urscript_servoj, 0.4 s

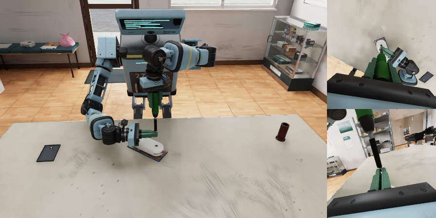R joints 71 19 -39 76 -59 60 -78, 574 7 126, 0 100 -1, 100 0 -1, 4. L joints 137 5 -87 61 102 -102 78, 575 11 287, 1 1 -100, 34 -94 0, 30. Torso joints 358. Camera 1402 -4 785, -84 5 -54, 6 100 0
servoj([1.2418, 0.3272, -0.6769, 1.3222, -1.0232, 1.0517, -1.3698]) # right
rq_move(247) # right
servoj([2.3953, 0.0825, -1.5137, 1.0721, 1.7857, -1.7781, 1.3674]) # left
rq_move(186) # left
set_torso([0.358])

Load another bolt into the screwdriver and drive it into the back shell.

servoj([1.2479, 0.3309, -0.6764, 1.3358, -1.0227, 1.0459, -1.3548]) # right
rq_move(241) # right
servoj([2.3958, 0.0829, -1.5136, 1.0727, 1.7861, -1.7790, 1.3671]) # left
rq_move(254) # left
